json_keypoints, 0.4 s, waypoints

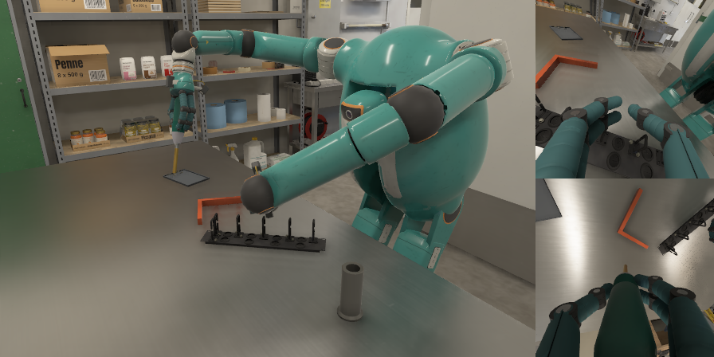R 540 -329 1007, 26 25 -93, -18 96 21, 26, tips 0 -23 145, 12 20 146, -12 21 146. L 434 -10 862, -53 -70 -47, -84 48 23, 8, tips 0 13 146, 12 -12 147, -12 -12 147. Base. Camera 889 732 1259, -48 -80 -36, -85 52 -2
{"right": {"points": [508.0, -359.2, 1118.6, 543.6, -350.9, 1002.1, 535.5, -306.6, 1011.8], "thumb": [0.0, -22.6, 145.1], "index": [11.5, 20.0, 146.3], "middle": [-11.5, 21.0, 146.0]}, "left": {"points": [498.2, 74.9, 918.6, 422.6, -2.9, 865.5, 446.0, -16.3, 859.1], "thumb": [0.0, 13.0, 145.6], "index": [11.5, -11.7, 146.7], "middle": [-11.5, -11.8, 146.8]}, "base": [0.0, 0.0, 0.000]}

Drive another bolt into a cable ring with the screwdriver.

{"right": {"points": [557.9, -238.9, 1143.1, 576.8, -236.8, 1023.6, 559.5, -211.0, 1025.3], "thumb": [0.0, 4.6, 132.2], "index": [11.5, 0.4, 139.1], "middle": [-11.5, -0.2, 137.9]}, "left": {"points": [498.2, 75.4, 919.7, 422.5, -2.3, 866.5, 446.2, -16.0, 860.1], "thumb": [0.0, 13.3, 145.7], "index": [11.5, -11.8, 147.0], "middle": [-11.5, -12.1, 146.9]}, "base": [0.1, 0.1, 0.000]}
